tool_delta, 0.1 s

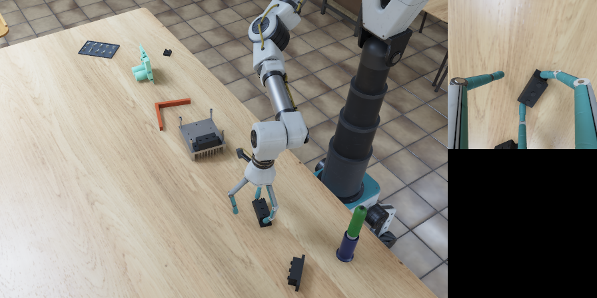R 99 1110 830, -7 100 -1, 97 7 22, 87, tips 0 -50 199, 43 25 199, -43 25 200. Base. Camera 1141, 1 72 69, 100 -1 0

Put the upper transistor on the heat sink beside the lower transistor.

R499500501493500500500t500500500i499501500m500500500 B500500500
